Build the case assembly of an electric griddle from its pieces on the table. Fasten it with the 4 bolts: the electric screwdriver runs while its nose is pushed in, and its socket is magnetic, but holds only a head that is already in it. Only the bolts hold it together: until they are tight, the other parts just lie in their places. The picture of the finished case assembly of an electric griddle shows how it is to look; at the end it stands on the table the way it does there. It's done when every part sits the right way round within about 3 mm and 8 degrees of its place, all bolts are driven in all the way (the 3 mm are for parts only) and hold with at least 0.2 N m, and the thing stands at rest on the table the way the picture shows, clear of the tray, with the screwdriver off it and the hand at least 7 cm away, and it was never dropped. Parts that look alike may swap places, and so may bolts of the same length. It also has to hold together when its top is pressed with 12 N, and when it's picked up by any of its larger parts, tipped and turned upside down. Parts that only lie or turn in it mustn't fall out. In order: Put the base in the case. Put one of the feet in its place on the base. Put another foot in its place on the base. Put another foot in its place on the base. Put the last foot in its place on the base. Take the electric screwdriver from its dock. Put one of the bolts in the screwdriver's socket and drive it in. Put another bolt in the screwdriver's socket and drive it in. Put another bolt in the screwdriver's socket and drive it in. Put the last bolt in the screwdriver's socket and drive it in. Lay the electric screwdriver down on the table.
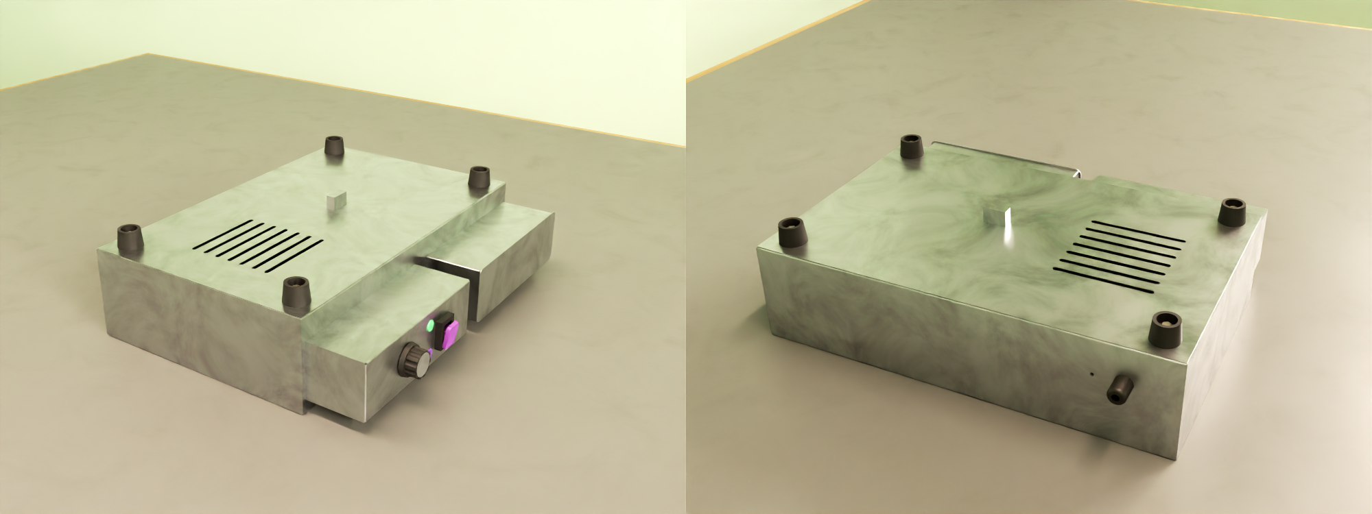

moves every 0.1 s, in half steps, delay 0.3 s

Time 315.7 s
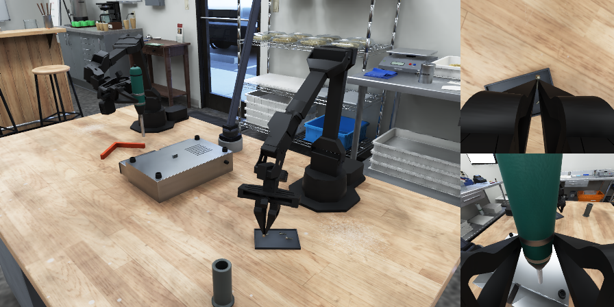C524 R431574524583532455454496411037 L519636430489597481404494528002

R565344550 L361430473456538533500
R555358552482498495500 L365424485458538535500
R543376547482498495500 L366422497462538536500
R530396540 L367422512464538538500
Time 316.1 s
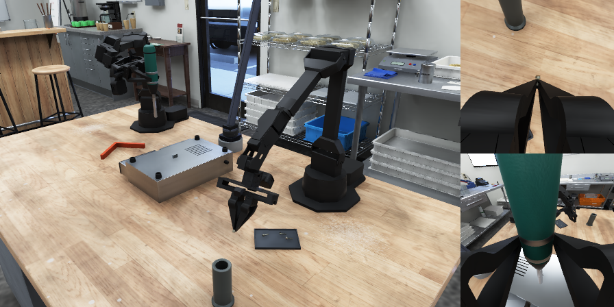C524 R442558528584531455454495411037 L500629423470588463412490546002

R516416531484500495500 L368416524468538538500
L371412536470540538500
L375408548470540538500
R507436520 L382408559472540538500
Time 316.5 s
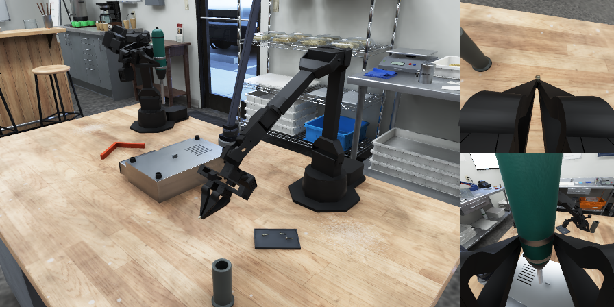C524 R448548532585530456455495411037 L481620424448573456425486565002

L387408569476540539500
L395412579478542537500
L396420598482544535500
L405428606484546533500
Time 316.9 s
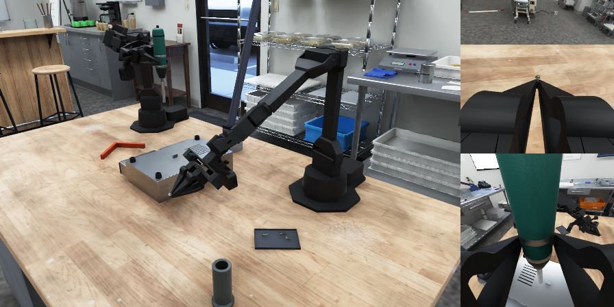C524 R448548533585530456455495411037 L464609431427555459443485581002

L413436615486546531500
L422444619488546531500
L428448622490546531500
L434452622490548531500
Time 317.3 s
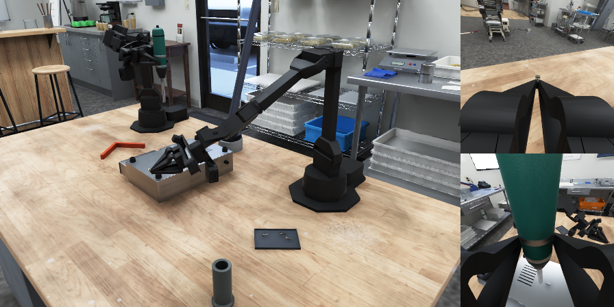C524 R448548533585530456455495411037 L449601446412539474466485593002

L442450627492548530500
L454450631494548530500
L465450636496548528500
L475454641498550528500
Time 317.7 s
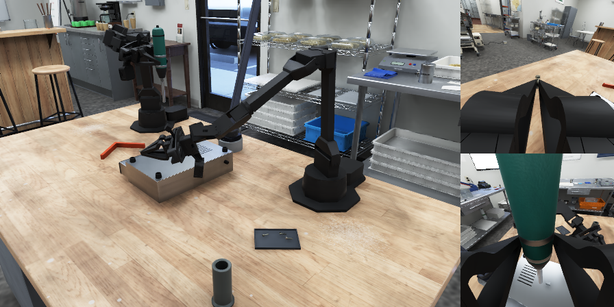C524 R448548533585530456455495411037 L439596465404526496492487599002

L485456643500550526500
L495456646500550524500
L503458646502550524500
L511460645502552524500
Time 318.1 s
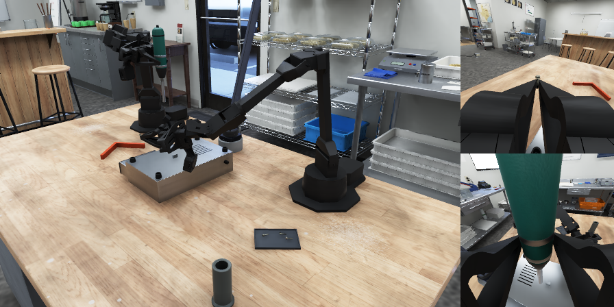C524 R448548533585530456455495411037 L434593485403515521519489598002

L519464643505552522500
L525466636507550520500
L532466628507548518500
L535460610507542518500
